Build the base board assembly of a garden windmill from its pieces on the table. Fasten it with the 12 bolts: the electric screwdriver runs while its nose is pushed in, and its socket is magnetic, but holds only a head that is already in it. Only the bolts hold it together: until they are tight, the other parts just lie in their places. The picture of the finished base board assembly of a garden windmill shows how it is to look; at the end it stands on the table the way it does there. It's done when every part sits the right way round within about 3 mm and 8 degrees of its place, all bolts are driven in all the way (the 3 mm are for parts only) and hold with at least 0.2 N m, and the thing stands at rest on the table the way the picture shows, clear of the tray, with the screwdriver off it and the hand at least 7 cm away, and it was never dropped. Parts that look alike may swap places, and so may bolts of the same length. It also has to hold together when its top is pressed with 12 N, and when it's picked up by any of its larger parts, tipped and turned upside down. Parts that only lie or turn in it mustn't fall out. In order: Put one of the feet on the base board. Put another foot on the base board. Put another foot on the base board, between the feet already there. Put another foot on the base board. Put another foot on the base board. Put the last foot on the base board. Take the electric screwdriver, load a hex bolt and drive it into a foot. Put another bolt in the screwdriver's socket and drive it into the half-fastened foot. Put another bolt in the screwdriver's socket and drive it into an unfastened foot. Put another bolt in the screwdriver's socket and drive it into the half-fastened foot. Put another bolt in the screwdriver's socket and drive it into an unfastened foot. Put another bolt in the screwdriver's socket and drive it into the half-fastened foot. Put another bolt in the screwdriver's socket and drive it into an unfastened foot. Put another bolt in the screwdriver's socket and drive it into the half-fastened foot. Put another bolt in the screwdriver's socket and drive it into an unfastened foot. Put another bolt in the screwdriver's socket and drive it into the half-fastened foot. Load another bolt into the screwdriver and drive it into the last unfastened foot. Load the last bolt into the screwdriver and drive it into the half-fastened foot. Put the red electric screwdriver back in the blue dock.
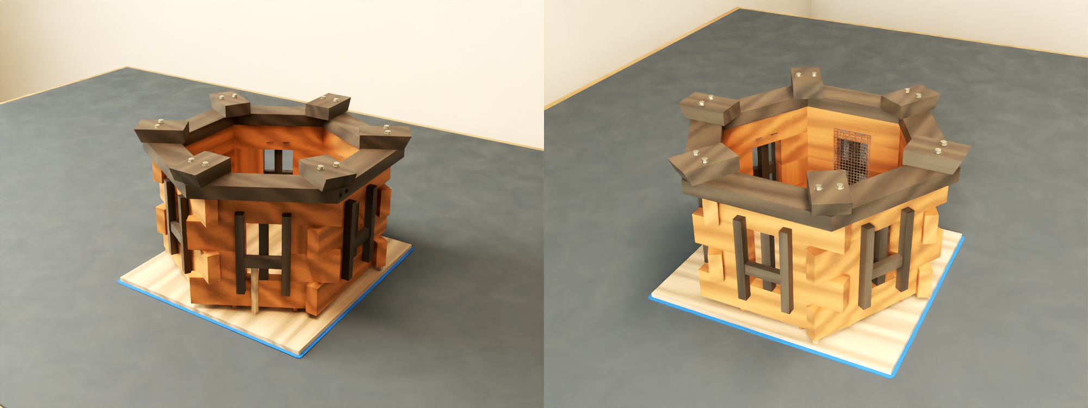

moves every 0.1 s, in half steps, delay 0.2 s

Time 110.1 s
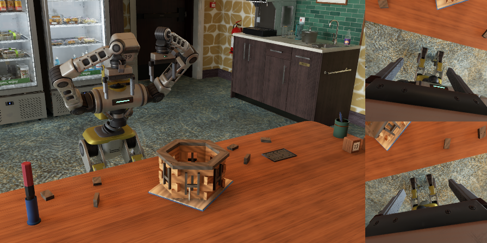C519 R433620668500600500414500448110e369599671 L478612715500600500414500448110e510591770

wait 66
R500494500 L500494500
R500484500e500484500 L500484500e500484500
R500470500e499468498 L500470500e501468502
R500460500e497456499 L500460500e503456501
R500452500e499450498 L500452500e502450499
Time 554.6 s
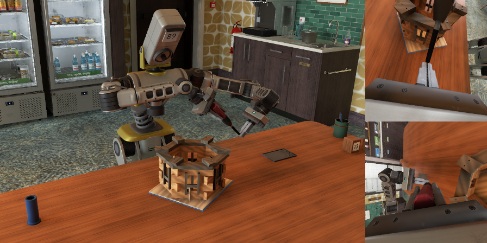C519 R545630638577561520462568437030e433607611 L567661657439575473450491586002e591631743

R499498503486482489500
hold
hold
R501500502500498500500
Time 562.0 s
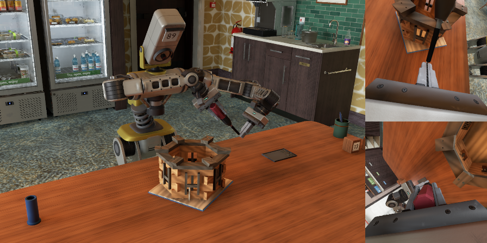C519 R543631638563577513423564497030e439597614 L567661657439575474450490586002e591631742

R501504502519522513500 L499494498497498499500
R501502502506506504500 L498496496498500501500
R502502504490488492500 L497498497499502503500
R503502503483478486500
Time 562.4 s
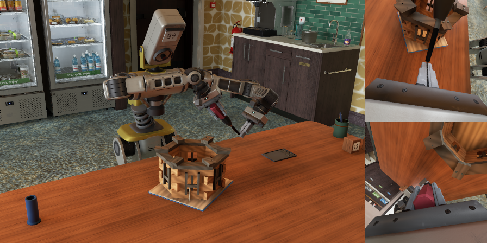C519 R543631638557581513418555519030e441595615 L567661657441575471448492585002e591631744

R503502503483476486500 L497496497502502504500
R503500503483476486500 L497496497
R503500503483476486500 L497496497501504502500
R503500503482476484500 L497496499501504502500
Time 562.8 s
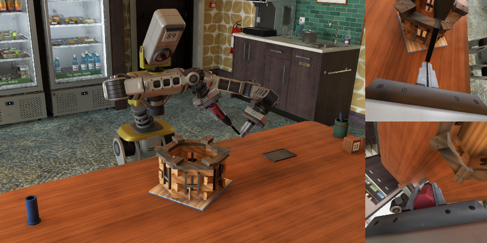C519 R543631638562578512422562503030e440597615 L567661657440575473450490586002e591631743

R503502503480476485500 L497496499502502504500
R503502503481476487500 L497496497500502504500
R503500503483476486500 L497496497500502504500
R503502505483476486500 L497496499502504504500
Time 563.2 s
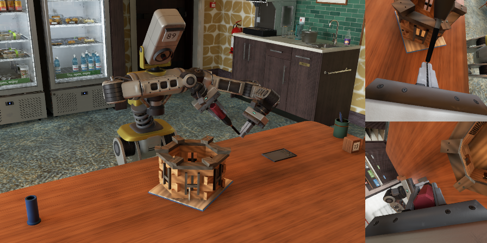C519 R544631638568573513430569480030e437599613 L567661657439575475451489587002e591631742

R503502505482476484500e492510497
R502502504480476485500 L497496497501502502500
R502500504481476487500 L497496497502502504500e501494493
R503502503483476486500
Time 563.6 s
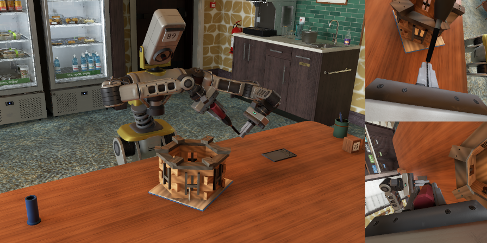C519 R544630638572567515443571459030e435602612 L567661657437574478453487587002e591632740

R503502503483476486500 L497496499499504503500
R503500505481476487500 L497496499500504504500
R503500505480476485500 L497496497502502504500
R502502504482476484500 L497496499502502504500
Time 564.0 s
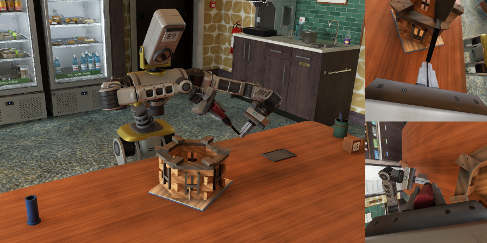C519 R544630638576562519459569440030e433605611 L567661657436574480455485588002e591631739

R502502504484476485500
R503502503490484492500 L497496499499502503500
hold
hold
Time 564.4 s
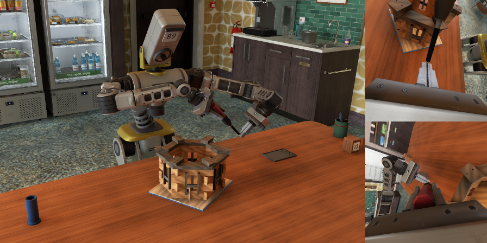C519 R544630638578557524478562425030e432610611 L567661657435573482457483588002e591631738

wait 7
L499498498
L503504501
R502502504503504501500 L504506505
R501500502510512507500
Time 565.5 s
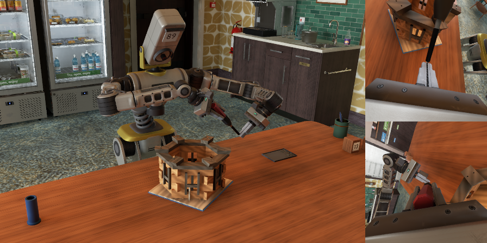C519 R545630638578557525480561423030e432610611 L567661657434573482457483589002e591631737

R499498498517520512500 L503502501
R498500496519522513500
R498500496519522513500
R499498498519524513500
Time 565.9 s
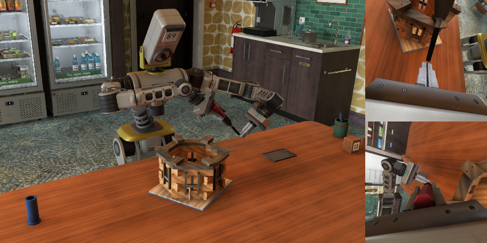C519 R545630639577560522468566432030e433608611 L568662658434573482457483589002e591632738

R498500501519524513500
R498500501518522511500
R497500499518522511500
R499498498517522514500
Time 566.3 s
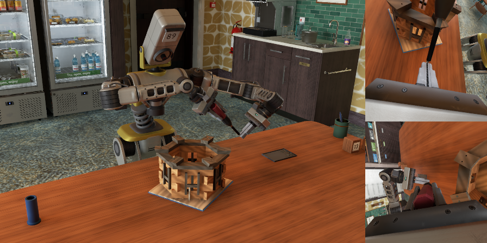C519 R545631638574565517450570449030e434605612 L568662658434573482457483589002e591632738

R497500499517522514500
R497500499519524513500
R497500499516520510500e507482506
R500498500509510505500
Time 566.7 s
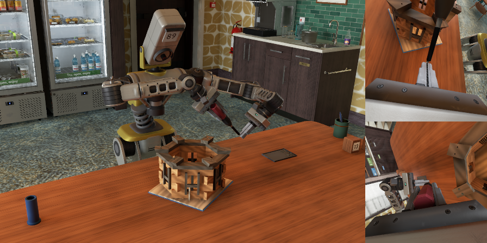C519 R544631638570570514436570469030e436601613 L568662658434573482457483589002e591632738

R500498500
hold
hold
hold
hold
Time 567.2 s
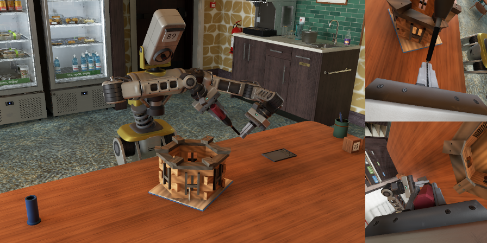C519 R544631638568572513431569477030e437599613 L568662658434573482457483589002e591632738

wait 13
L500496500
L499494498
L497494497
R498498501503504503500 L497496497
R498500501510512508500 L497496497
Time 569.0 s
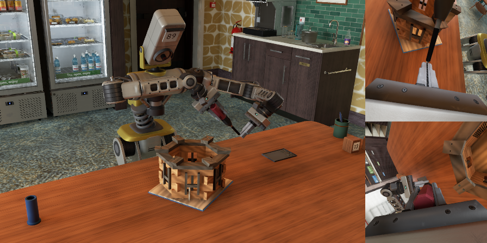C519 R544631638568572513431569477030e437599613 L568661658434573482457483589002e591631738

R499502503517520512500 L497496497497498499500
R501504502519522513500 L497498497497496499500
R499504503519524513500 L495496498497496499500
R499504503519524513500 L494494501497498499500
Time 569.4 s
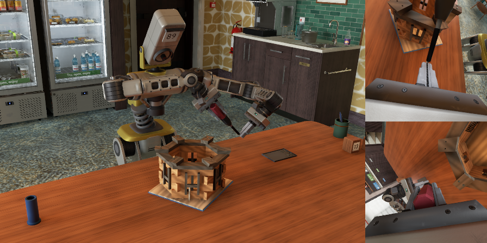C519 R544631638564575513425566491030e438598614 L567661657435574481456484588002e591631738

R499502503519524513500 L496494502496498500500
R501504502519524513500 L499494498496498500500
R501504502513516509500
R501502502499498498500
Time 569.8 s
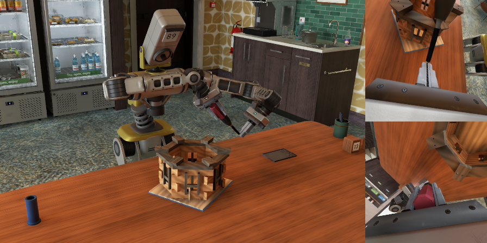C519 R543631638559580513419557514030e440596615 L567661658436574479454486588002e591631740

R501502502486482489500 L497496497499502503500
R503500503483476486500 L497498497502502504500
R503500503481476487500 L497496497502502504500
R503500503483476486500 L497496499501504502500
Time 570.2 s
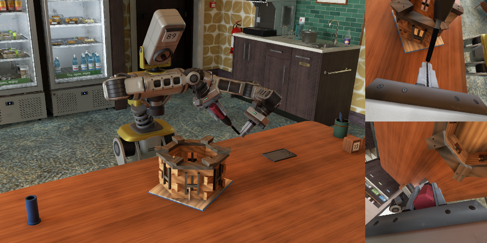C519 R543631638561579512420560509030e440596615 L567661657436574479455485588002e591631740

R503502503483476486500 L497496499501504502500
R503502503483476486500 L497498497502502504500
R503500503481476487500 L497498497502502504500
R502500504483474486500 L497496499
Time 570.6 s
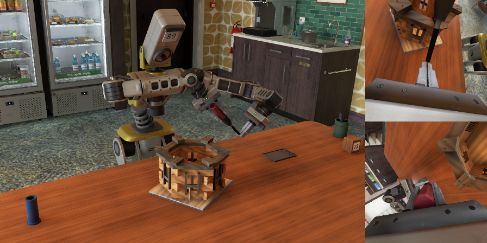C519 R544631638566574512427567487030e438598614 L567661657435574482457483589002e591631738

R502498504482474484500 L498496501501502502500
R502498504483476486500e489508496 L499498498501504502500
R501498502481476487500 L499498498502504504500
R502500504483476486500
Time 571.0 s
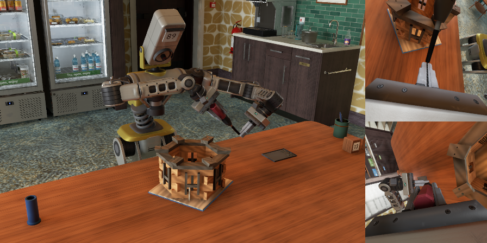C519 R544631638571568515439571464030e436602613 L567661657434573484458482589002e591631737

R502500504483476486500 L497498499501502502500
R502498504483476486500 L497498499501502502500
R502498504483476486500 L499498498501502502500
R502500504483476486500 L499498498501502502500
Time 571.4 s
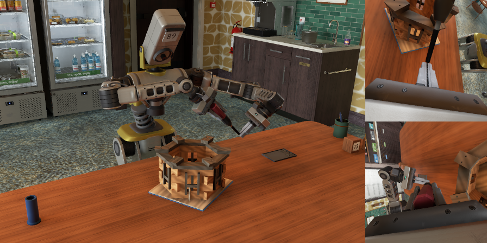C519 R544630638575563518455570444030e434604612 L567661657432572487461480590002e591631735

R502500504483476486500 L499498498502504504500
R502498504483476488500
R502498504484480490500 L497498499501502502500
hold
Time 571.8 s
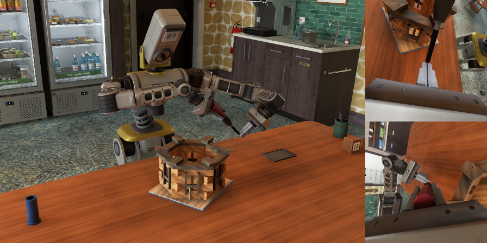C519 R545630638578558523473564428030e432608611 L567661657431571489463478590001e591632734

hold
hold
hold
hold
hold
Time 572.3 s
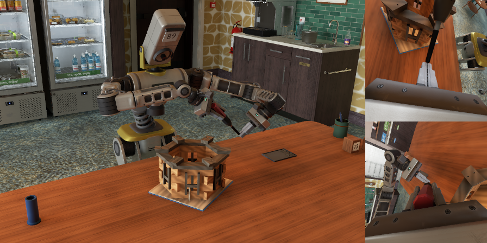C519 R545630639579557525480561423030e432610611 L567661657431571490463477590000e591632733

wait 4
L503502501
L507506506
R500500500509508505500 L507508506
R497498497516518510500
R497496497517522514500
R499500498519522513500
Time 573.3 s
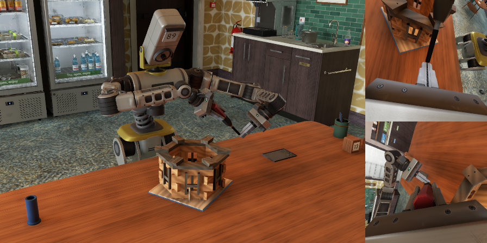C519 R545631639579557524478563425030e432610611 L567662658430571490464478590002e591632733

R499500498519524513500
R499500498519524513500
R499498498519522513500
R499500498519522513500
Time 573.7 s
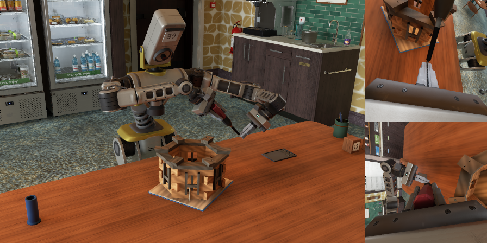C519 R545631638576562519459569440030e433606611 L568662658430571490463477590002e591632734

R497500499519522513500e507476506
R497498499517524514500
R497498499517524514500
R498500501518522511500
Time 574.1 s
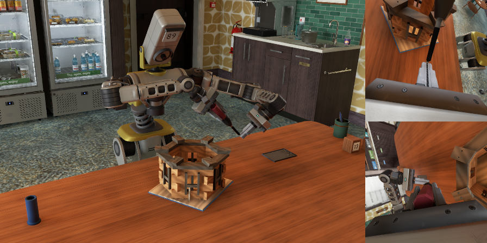C519 R544631638572568516442571459030e435602612 L568662658430571490463477590002e591632734

R497500499511514506500
hold
hold
hold
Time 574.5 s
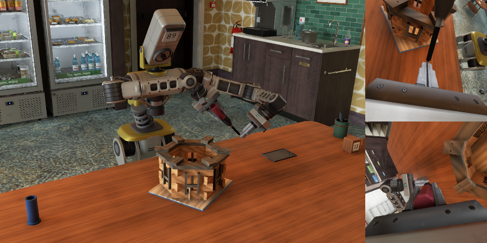C519 R544631638568572513431569477030e437599613 L568662658430571490463477590002e591632734

hold
hold
hold
hold
R500498500
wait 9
L496498500
L494498496
L494498496
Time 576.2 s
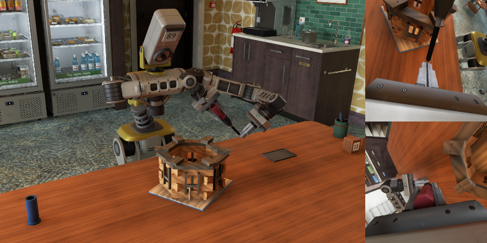C519 R544631638568572513432569477030e437599613 L568662658430571490463477590002e591632734

R500498500505504502500 L497496497
R498500501512514508500 L498496496500498500500
R498502501517520512500 L497496495497498499500
R499502503520522515500 L495498498497498499500
